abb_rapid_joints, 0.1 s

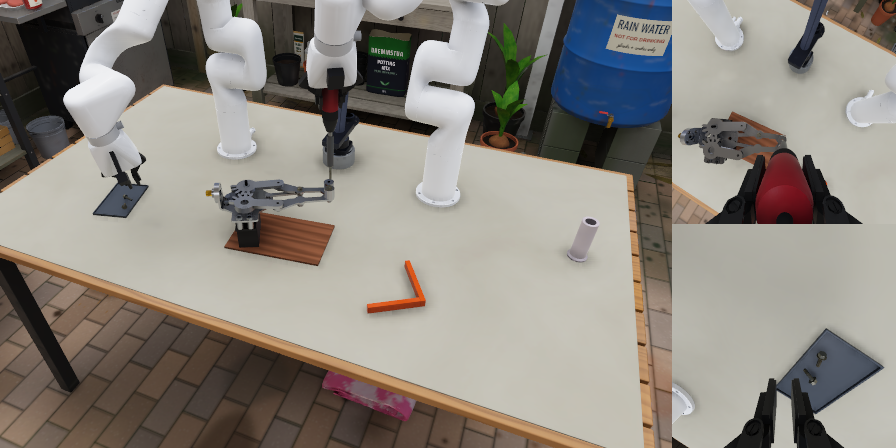R joints 5 5 -19 133 0 56 -61, 425 -431 95, -24 3 -97, 69 -70 -20, 15. L joints 5 -19 19 111 23 101 54, 314 101 376, -32 -18 -93, -51 86 1, 37. Camera 1286 499 881, -72 -28 -64, -37 93 0
T_ROB_R: MoveAbsJ [4.6,5.4,-19.4,132.8,0.0,56.2,-60.6], vmax, fine, tool0;
T_ROB_R: g_MoveTo 15.0;
T_ROB_L: MoveAbsJ [4.6,-19.0,19.0,110.8,23.4,100.7,54.2], vmax, fine, tool0;
T_ROB_L: g_MoveTo 37.1;

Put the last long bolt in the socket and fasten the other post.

T_ROB_R: MoveAbsJ [6.9,10.0,-19.6,130.8,-10.5,53.0,-46.0], vmax, fine, tool0;
T_ROB_L: MoveAbsJ [4.6,-18.9,19.0,110.5,23.4,100.9,54.3], vmax, fine, tool0;
T_ROB_L: g_MoveTo 28.0;
